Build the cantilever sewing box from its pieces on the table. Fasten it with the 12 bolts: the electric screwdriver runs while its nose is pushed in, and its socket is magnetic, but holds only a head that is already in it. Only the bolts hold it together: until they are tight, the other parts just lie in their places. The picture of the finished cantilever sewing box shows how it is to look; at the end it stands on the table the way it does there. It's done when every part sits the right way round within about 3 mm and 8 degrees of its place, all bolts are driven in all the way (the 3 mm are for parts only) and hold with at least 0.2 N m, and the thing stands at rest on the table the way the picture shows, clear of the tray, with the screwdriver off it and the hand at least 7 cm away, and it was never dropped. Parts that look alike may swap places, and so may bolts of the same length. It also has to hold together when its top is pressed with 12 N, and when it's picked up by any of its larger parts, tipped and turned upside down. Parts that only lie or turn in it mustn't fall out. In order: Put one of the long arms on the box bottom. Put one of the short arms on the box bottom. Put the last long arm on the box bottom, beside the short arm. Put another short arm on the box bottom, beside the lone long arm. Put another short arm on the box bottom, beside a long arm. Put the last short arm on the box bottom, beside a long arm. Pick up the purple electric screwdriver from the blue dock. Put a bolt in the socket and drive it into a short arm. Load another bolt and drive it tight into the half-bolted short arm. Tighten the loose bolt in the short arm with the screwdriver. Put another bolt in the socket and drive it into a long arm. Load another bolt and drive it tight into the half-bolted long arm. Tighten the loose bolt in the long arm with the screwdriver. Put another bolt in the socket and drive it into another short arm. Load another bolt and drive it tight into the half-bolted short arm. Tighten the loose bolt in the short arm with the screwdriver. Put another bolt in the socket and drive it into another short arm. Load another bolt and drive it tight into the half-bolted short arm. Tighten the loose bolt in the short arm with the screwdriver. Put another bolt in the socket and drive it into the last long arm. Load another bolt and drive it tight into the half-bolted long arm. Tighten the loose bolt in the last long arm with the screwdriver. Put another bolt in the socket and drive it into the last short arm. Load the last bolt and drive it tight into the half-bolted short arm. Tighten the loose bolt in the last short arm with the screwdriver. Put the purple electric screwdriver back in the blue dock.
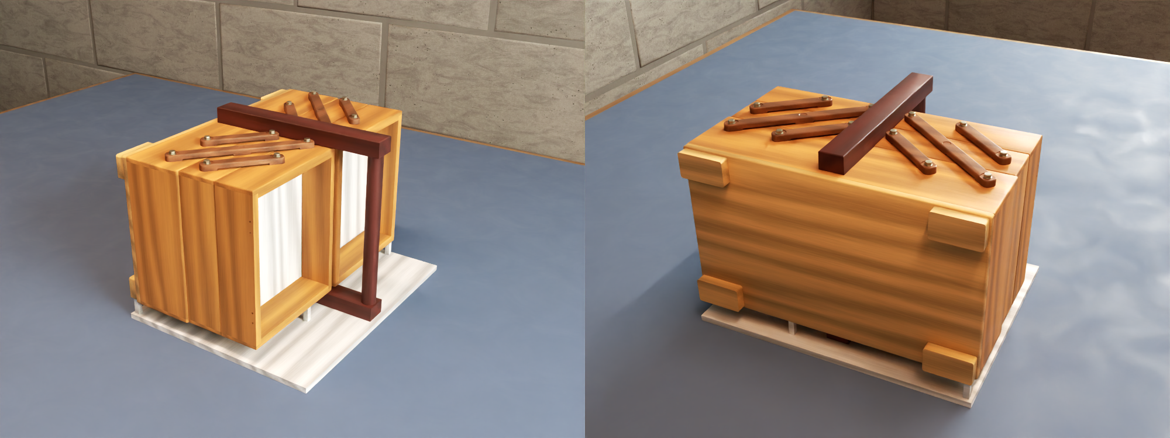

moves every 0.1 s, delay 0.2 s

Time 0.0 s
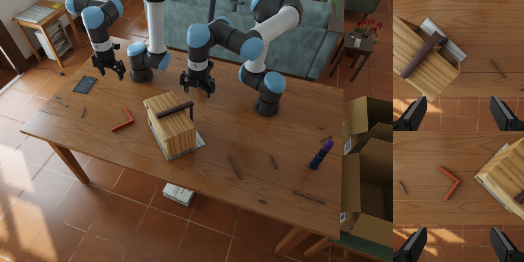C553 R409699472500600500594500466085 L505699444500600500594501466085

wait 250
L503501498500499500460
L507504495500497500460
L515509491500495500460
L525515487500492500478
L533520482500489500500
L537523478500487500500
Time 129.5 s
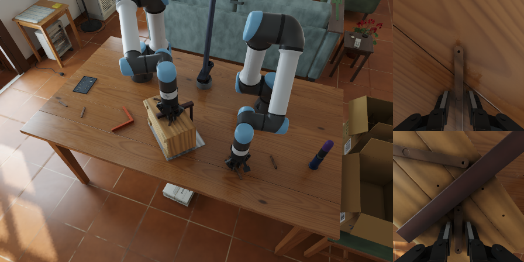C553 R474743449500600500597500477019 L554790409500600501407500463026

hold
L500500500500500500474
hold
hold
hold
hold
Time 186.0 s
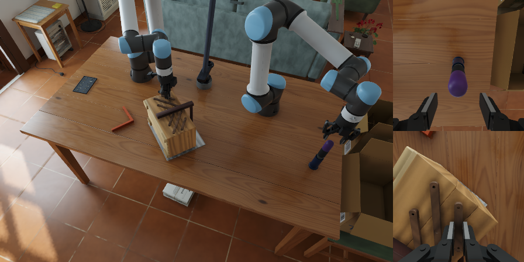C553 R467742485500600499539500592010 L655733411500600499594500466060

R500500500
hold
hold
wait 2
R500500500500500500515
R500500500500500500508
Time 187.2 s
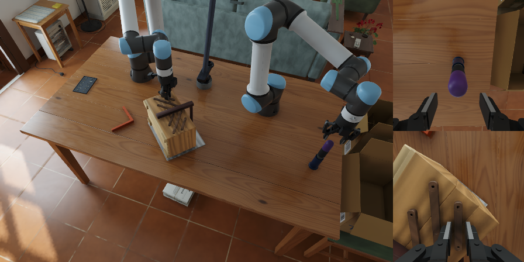C553 R467742485500600499539500592019 L655733411500600499594500466060

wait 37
R500499500
R500496500
R498491501500500500491
R494485503
R488482505500499500500
R479486510
R470494514501498500500
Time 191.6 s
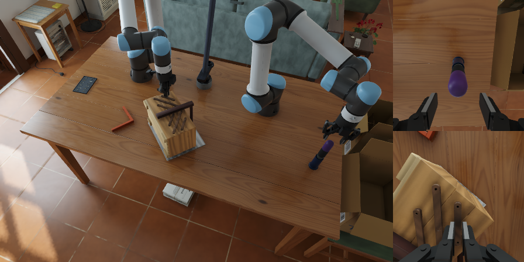C553 R465737486501600499539501592009 L655733411500600499594500466060

R462503517
R457510519500498501500
R455513522500498501500
R456513523500498501500
R456513521500498501500
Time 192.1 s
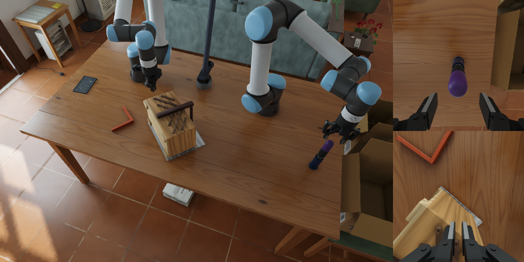C553 R446738495501600499535500593009 L655733411499600499594500466060

R455514521
R455514521501498501500
R456512521
R455512521500498501500
R456511520500498501500
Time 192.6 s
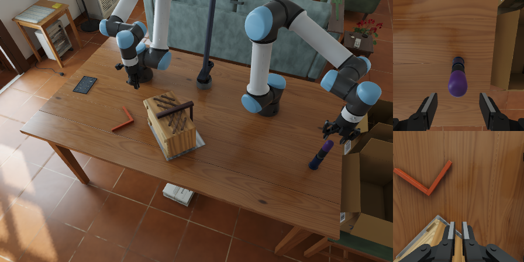C553 R422745507501600499532500595009 L655733411499600499594500466060

R455510520
R454510520501498501500
R455512520
R455514520500498501500
R454515519500498501500
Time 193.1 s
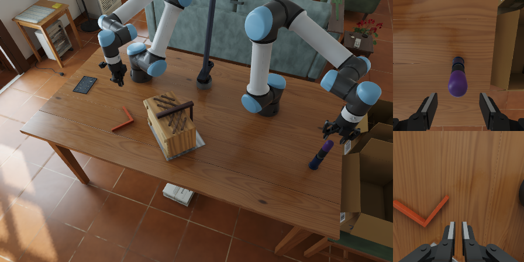C553 R397751518502600499529500596009 L655733411500600499594500466060

R453515518
R453516519501498501500
R454515520
R456514521500498502500
R457513522500498502500
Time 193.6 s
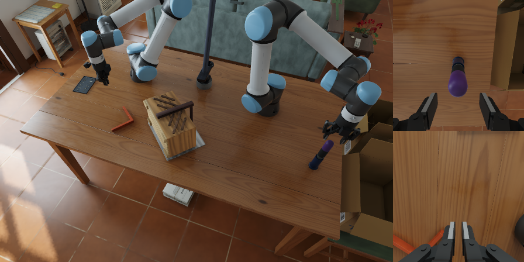C553 R372759529502600499525500597009 L655733411500600499594500466060

R456514522501498501500
R455515521501498501500
R454515522
R456515521500499501500
R456518519500498501500
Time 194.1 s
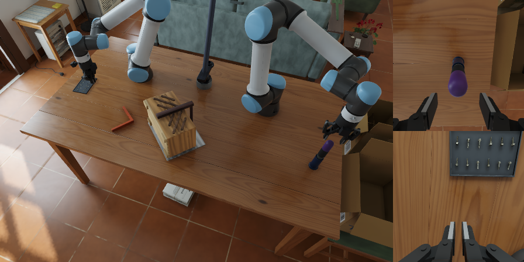C553 R348767541502600500522500598009 L655733411500600499594500466060

R459520517
R464522516501498502500
R472522514
R480520509500499501500
R487517504
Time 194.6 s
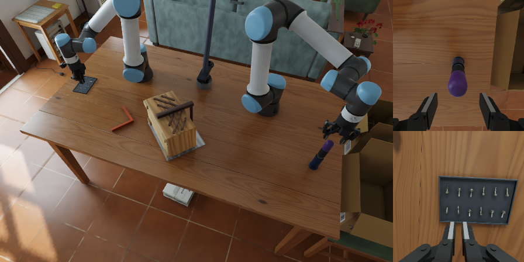C553 R326777551502600500519500598009 L655733411500600499594500466060

R493514502
R498508501
R500503500
hold
hold
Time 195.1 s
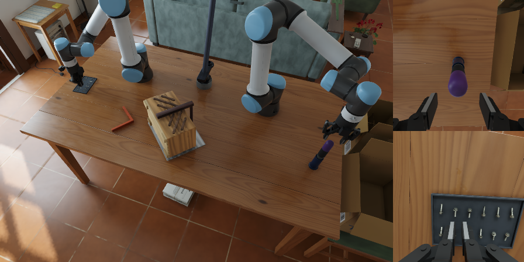C553 R322784553501600500518500598009 L655733411500600499594500466060

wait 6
L500501500
L500504500
L500509501
L500515501
L500519501
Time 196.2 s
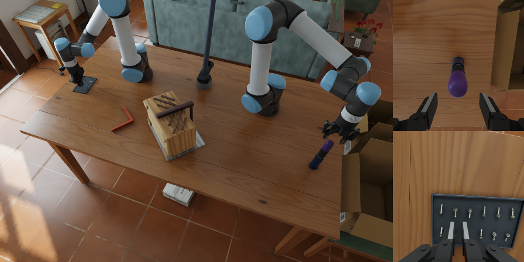C553 R322784553501600500518500598009 L655734411500600500594500466060

L500522502
L500521501
L500519500
L500516500
L500513500
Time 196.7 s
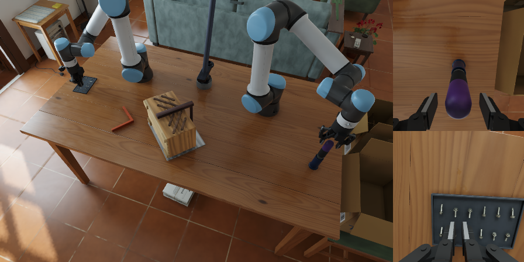C553 R322784553501600500518500598009 L655744412499600500594501466060

L500510500
L500507500
L500504500
L500503500
L500502500500500500460
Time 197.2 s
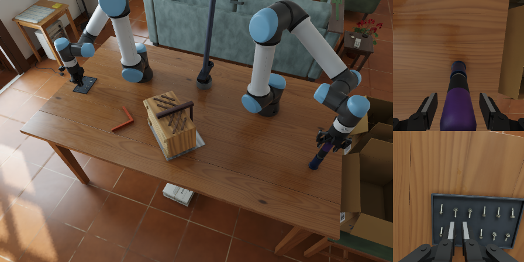C553 R322784553501600500518500598009 L655751412499600500594500466060

L500501500500500500460
L500500500500500500460
L500501500500500500490
L500501500500500500490
L500501500500500500490
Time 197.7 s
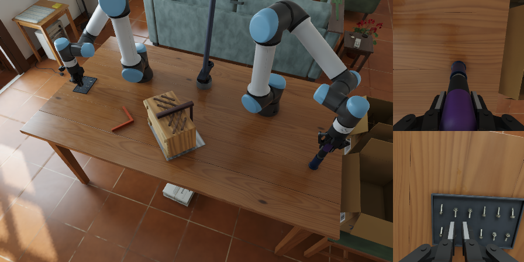C553 R322784553501600500518500598009 L655752412499600500594500466036

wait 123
R499501500
R498502499500502500500
R497502499500503501500
R496502499501503501500
R496503499501503500500
R497503498500503500500
R498503499
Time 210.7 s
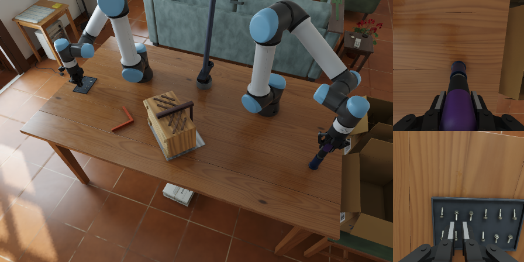C553 R321785553500600500522500598009 L655752412499600500594500466036

R499504500
R499505500
R499505500
R500505500
R501504500
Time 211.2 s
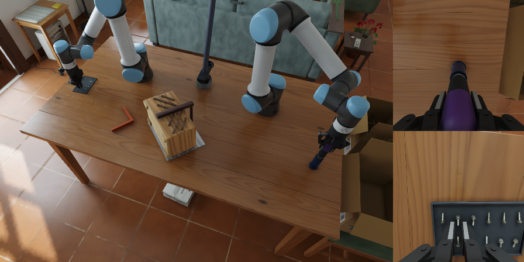C553 R320788552500600500525500597009 L655752412499600500594500466036

R500504500
R500504500500500500495
R500500500500500500495 L500500500
hold
hold
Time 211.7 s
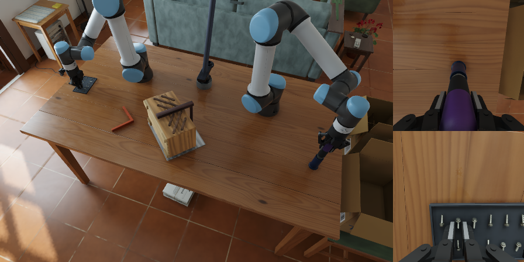C553 R320789552500600500525500597003 L655752412499600500594500466036

hold
hold
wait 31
R501498500 L500499500
R502495498 L499497499
R505492495502502500500 L499493499
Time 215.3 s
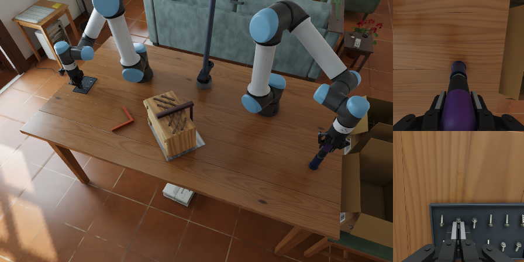C553 R320789552500600500525500597002 L655752412499600500594500466036

R511489490504505500500 L500487499
R517487483507507501500 L501479500
R522488478510510501500 L501472501
R525490474511512501500 L501467501
R527492473512512501500 L500464501
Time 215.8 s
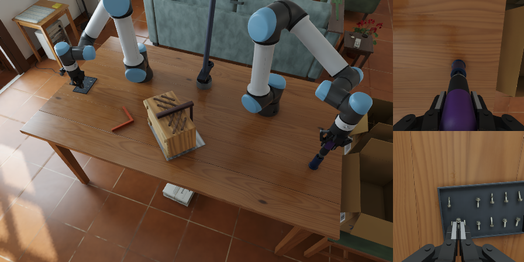C553 R326784546499600508533492594002 L655745412500600499594500466036

R528492474512513500500 L496463501
R529493475512513500500 L488464500
R529494476513513501500 L478466500500498500500
R528497476512513500500 L467472502
R528498476512513500500 L458478504500498501500
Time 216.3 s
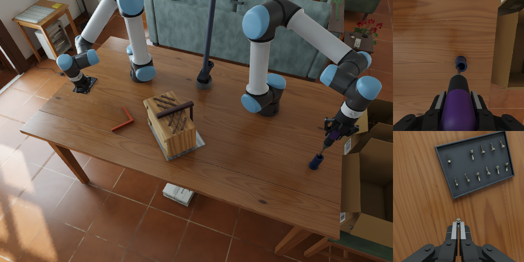C553 R341779532502595531555473579002 L651726412500600499594500466036

R529498475512513500500 L453483506500497501500
R530498473512514500500 L451486507500496501500
R529497473512514500500 L450487507500496501500
R529496472512513500500 L450489506500497501500
R530495471512513500500 L449490506500497501500
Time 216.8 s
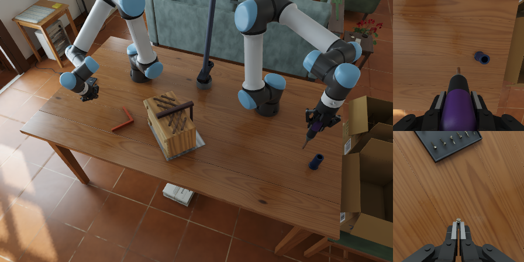C553 R357777518509586551573459555002 L627716415500600500596500472036

R530495471512514499500 L450491505500497501500
R530495471512514499500 L449490504500497501500
R529496472513514500500 L449490504500497501500
R527497473512514500500 L449490503500497501500
R527498473512515499500 L448490502500497501500
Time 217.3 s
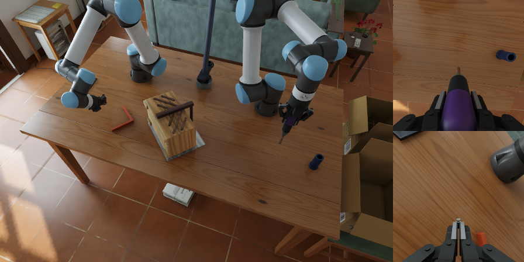C553 R374774502521573565584452526002 L599711418500600500598500478036

R528496472512515499500 L449491503500496501500
R529495472513514500500 L450492505500496501500
R529494471513514500500 L448491506500497501500
R529494471512514499500 L448491506500497501500
R529495470512515499500 L449491505500497501500
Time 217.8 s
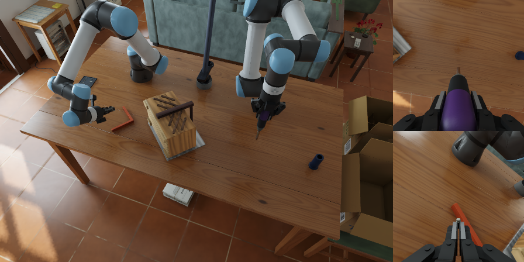C553 R389771487537557573588452493002 L571706421500600500599500485036

R528496471513515500500 L450492504501497501500
R530497472513515500500 L447490505501497501500
R531497473512514500500 L446489505500497501500
R529497473512514500500 L447489505500497501500
R527496472512515499500 L449491504500496501500
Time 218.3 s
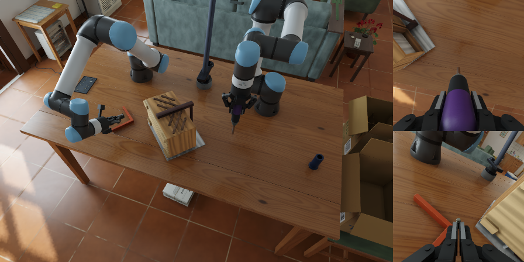C553 R406768471555541573583460461002 L543701424501600500600499491036

R528497471513515499500 L449491503500496501500
R528497470513515500500 L449491503500497501500
R527497469512515500500 L448492504500497501500
R526496469512515500500 L448492505500497501500
R527496470512515500500 L448491504501497501500
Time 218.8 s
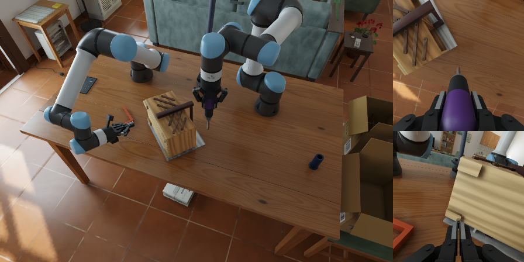C553 R422766456571526565570474434002 L515696427501600500600499497036

R527496472511514500500 L449491504501497501500
R526497473511513500500 L449492505500497501500
R523498475510512500500 L448492506500496501500
R518498480508511500500 L449493506500496501500
R512498486506509500500 L449495506500497501500
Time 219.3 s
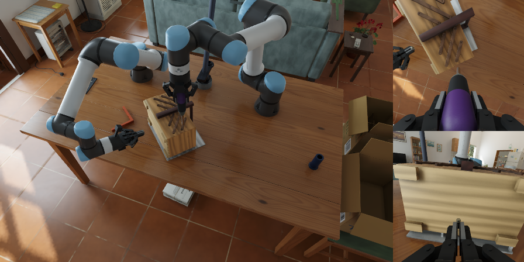C553 R437764441584515551553493415002 L486691430500600500600500503036

R508499491504506499500 L448495505500497500500
R504500494501504499500 L449500504500497500500
L449508504501497501500
R499500499500501500500 L456518503501497501500
L465528502500497500500
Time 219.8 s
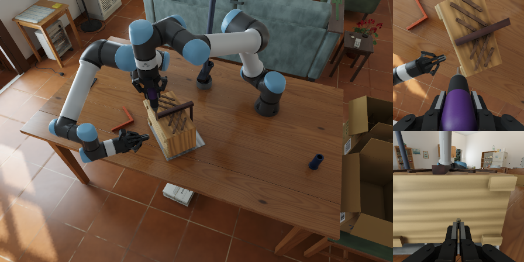C553 R443763435589511543544500410002 L458690433501600500600499510036

L478535501500497500500
L489539501500497501500
R500500500 L497537501500497501500
L501529501
L501520501499499500500
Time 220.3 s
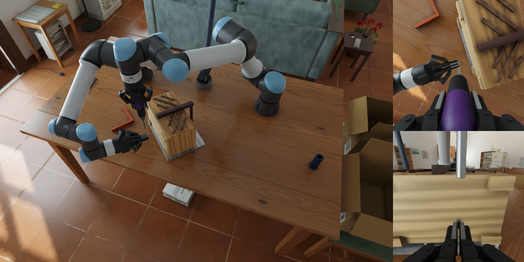C553 R442763435590511543543500410002 L444707434500600501599499516036

L501511501
L501505500
L501501499
hold
hold
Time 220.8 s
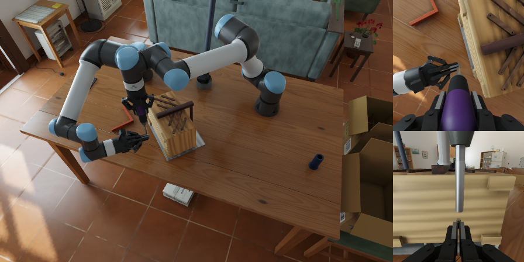C553 R442763435590511543543500410002 L444716435500600500599500517036

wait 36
L501503501
L502508503
L502509503
L501506501
L500504500
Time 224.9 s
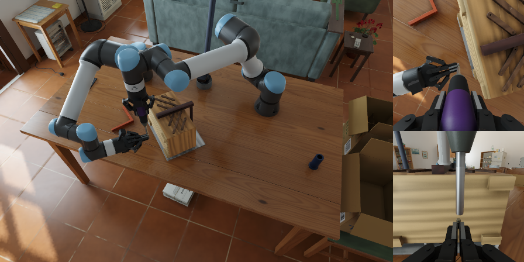C553 R442763435590511543543500410002 L445718435500600501599499517036

L500503500
R500499500 L500503500
L500503500
L500504500
L500504500
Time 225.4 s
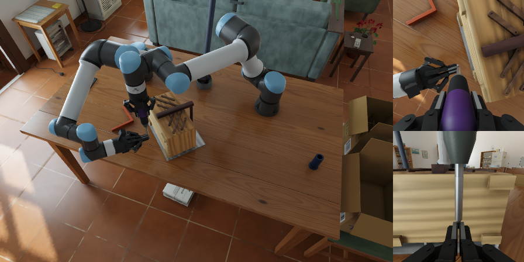C553 R442763435590512543543500410002 L445720436500600500599500517036

hold
L500504500
hold
hold
hold
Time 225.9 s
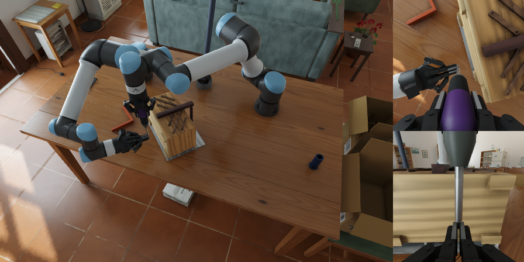C553 R442763435590512543543500410002 L445721436500600500599500517036

L500503500
L500502500
L500500500
L500499500
L500499500
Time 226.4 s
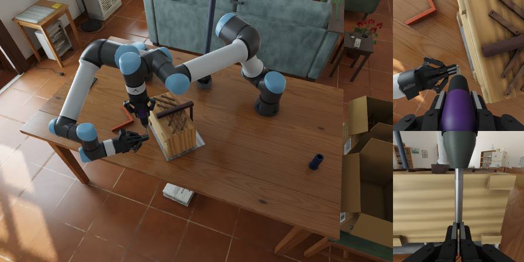C553 R442763435590512543543500410002 L445721436500600500598500517036

hold
hold
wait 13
R500500500500500500504
hold
L500499500
